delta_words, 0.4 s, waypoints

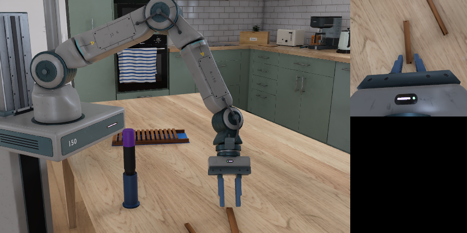R 145 484 892, 0 87 -50, -100 0 1, 31. Base. Camera 513, 0 27 96, 100 0 0

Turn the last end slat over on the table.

R down 13 away 4 tipnear 5 open 3 B500500500
